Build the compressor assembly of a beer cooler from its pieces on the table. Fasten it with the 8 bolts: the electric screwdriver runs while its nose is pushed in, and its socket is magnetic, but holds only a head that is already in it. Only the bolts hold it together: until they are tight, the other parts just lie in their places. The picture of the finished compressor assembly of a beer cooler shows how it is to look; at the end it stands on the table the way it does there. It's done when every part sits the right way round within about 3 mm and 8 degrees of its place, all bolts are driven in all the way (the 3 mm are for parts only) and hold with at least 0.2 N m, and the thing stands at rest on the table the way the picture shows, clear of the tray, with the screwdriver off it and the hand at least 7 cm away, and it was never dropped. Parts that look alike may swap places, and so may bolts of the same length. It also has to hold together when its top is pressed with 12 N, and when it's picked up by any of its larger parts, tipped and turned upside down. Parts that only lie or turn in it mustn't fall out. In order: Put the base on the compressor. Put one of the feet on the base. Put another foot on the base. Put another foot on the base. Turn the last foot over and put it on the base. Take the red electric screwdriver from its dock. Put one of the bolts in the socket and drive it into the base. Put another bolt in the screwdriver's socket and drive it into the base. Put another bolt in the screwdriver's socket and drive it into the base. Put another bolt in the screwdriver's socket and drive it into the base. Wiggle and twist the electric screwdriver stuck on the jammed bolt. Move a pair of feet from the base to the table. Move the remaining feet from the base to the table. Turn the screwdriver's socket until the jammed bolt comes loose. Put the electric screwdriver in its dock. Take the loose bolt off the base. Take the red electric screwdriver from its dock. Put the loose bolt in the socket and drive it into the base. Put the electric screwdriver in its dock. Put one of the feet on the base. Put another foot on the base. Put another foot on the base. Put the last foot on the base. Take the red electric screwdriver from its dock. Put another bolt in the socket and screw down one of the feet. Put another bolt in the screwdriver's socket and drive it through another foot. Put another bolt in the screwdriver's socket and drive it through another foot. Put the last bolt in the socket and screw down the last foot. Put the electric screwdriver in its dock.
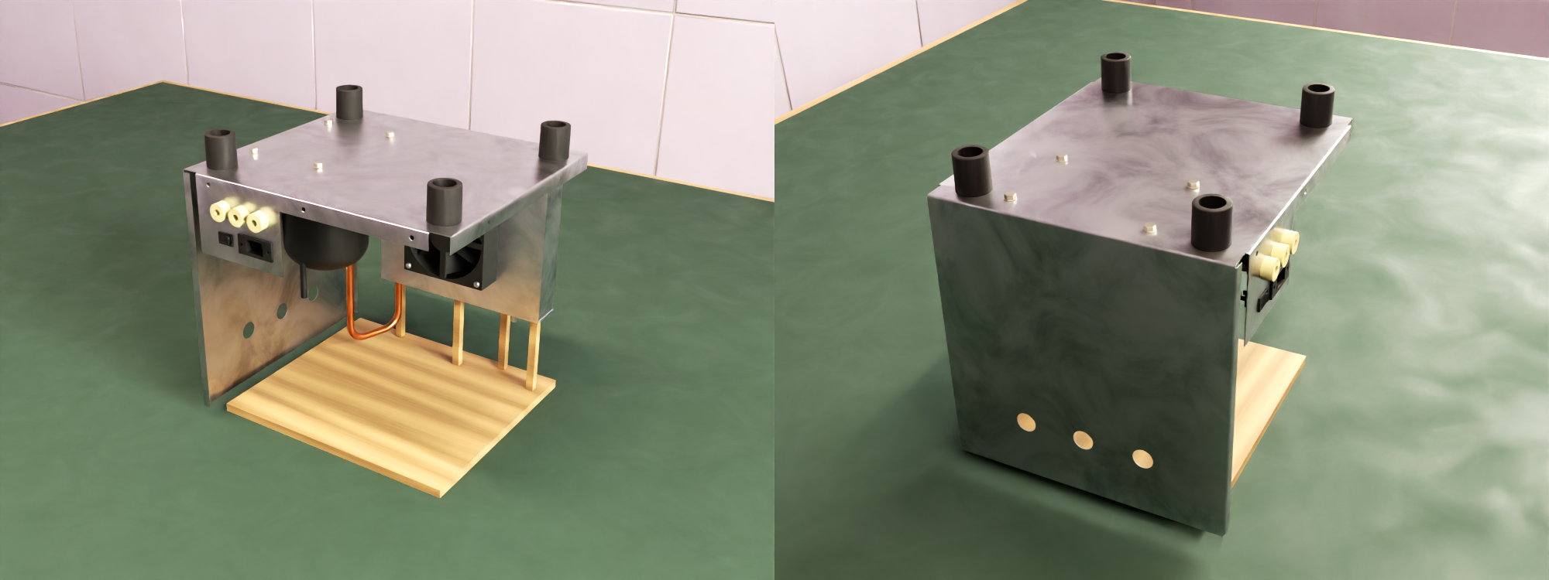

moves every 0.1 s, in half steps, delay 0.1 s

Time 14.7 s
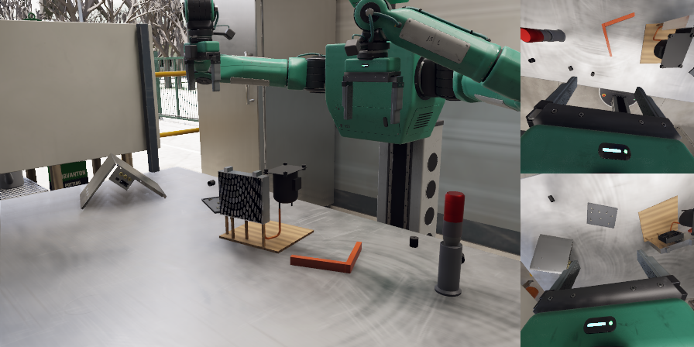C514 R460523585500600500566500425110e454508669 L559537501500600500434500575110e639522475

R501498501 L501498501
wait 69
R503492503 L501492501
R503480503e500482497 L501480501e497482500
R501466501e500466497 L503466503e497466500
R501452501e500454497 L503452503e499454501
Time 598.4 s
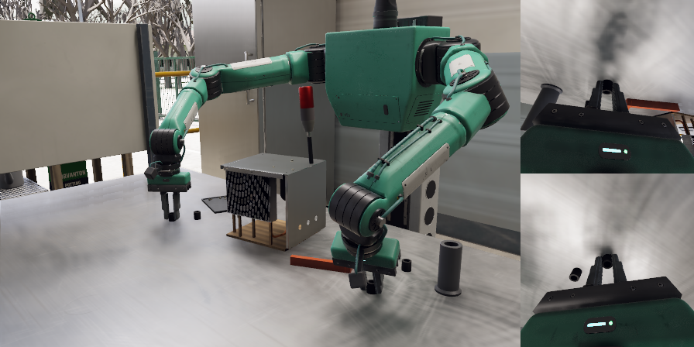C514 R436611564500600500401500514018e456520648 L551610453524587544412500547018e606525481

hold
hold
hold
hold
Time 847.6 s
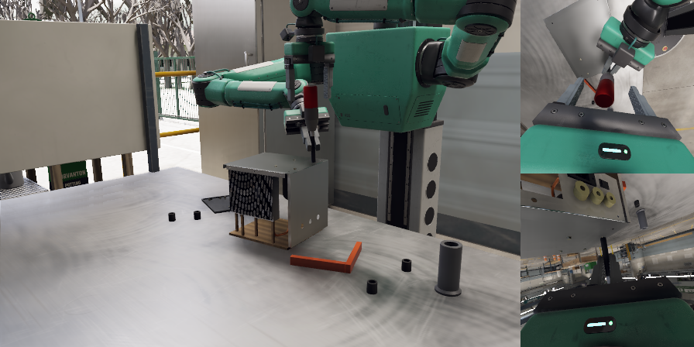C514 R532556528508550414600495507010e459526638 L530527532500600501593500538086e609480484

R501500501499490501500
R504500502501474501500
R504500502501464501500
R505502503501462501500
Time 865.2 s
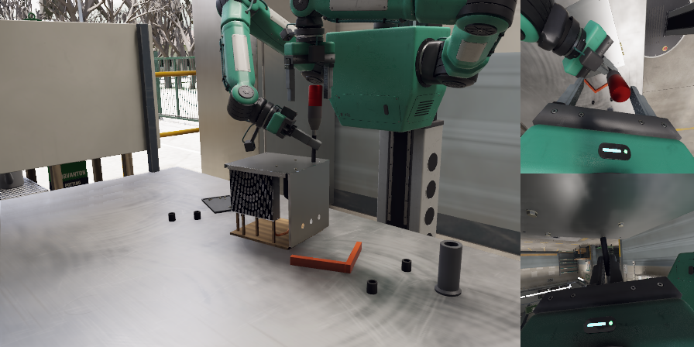C514 R536556532585549482516509598010e486464609 L530527532500600501593500538086e609480483

hold
hold
hold
hold
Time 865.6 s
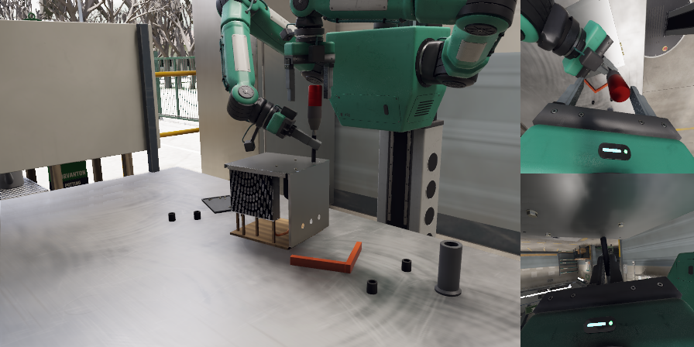C514 R536556532585550482516509598010e486464609 L530527532500600501593500538086e609480483

hold
hold
hold
hold
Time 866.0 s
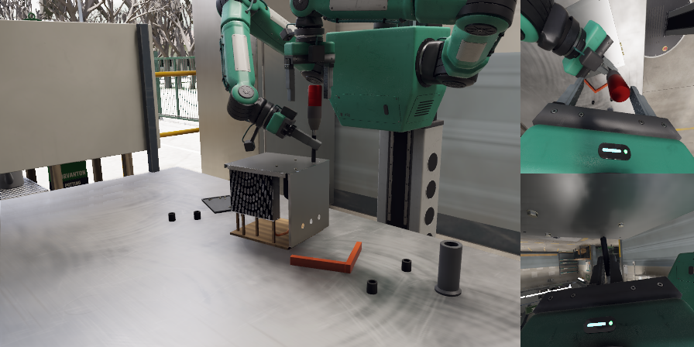C514 R536556532585550481516510598010e486464609 L530527532500600501593500538086e609480483

hold
hold
hold
R503500503500500500515
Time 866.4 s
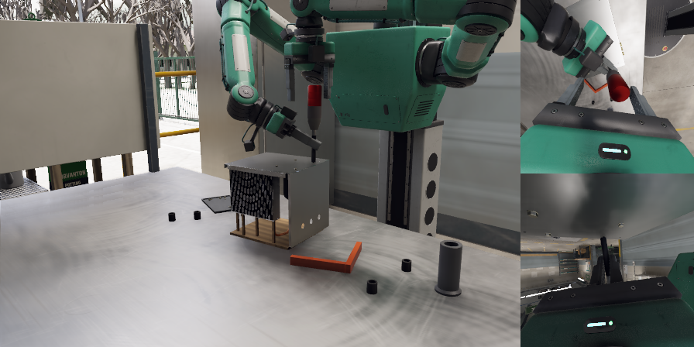C514 R536556532585550482516509598010e486464609 L530527532500600501593500538086e609480483

hold
hold
hold
R501498501499502499500
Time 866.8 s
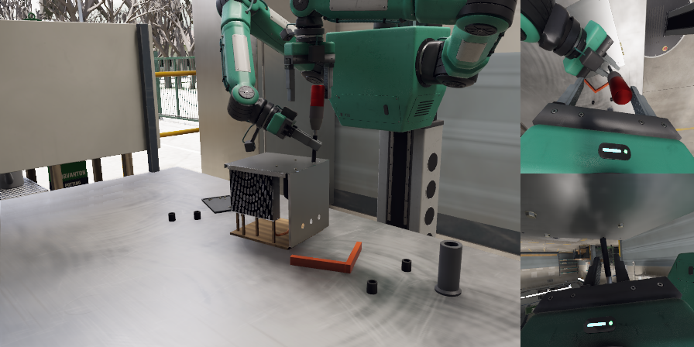C514 R536556532585550481516509598025e486464609 L530527532500600501593500538086e609480483

R500498500499516499500
R499498499500530500500
R499496499500536500500
R499498499501538499500
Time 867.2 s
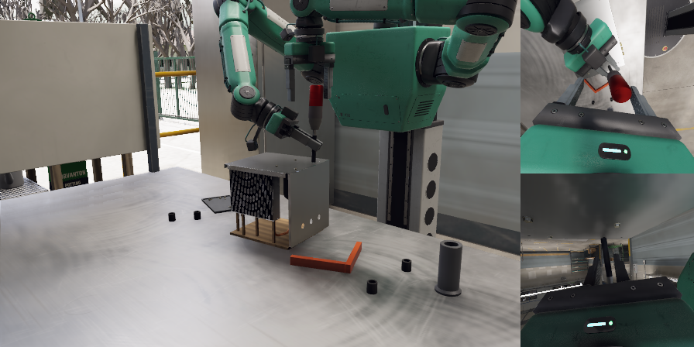C514 R536556531580549466533509594025e482463615 L530527532500600501593500538086e609480483

R497498497501538499500
R497498497500538500500
R497498497500538500500
R497498500501538499500
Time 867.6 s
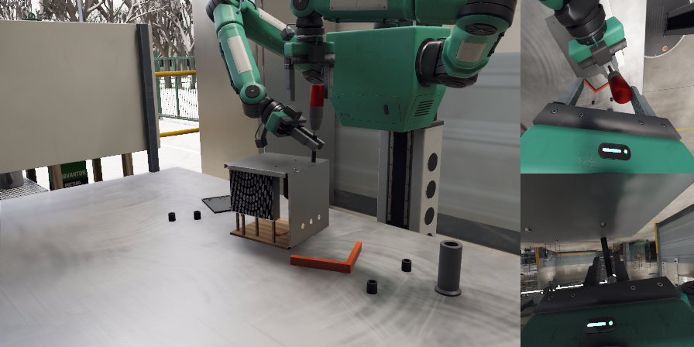C514 R535556529568549445559508581025e475465624 L530527532500600501593500538086e609480483

R497498500501538499500
R500498500500538500500
R500500500500538500500e428650567
R496500501501538499500e443670559
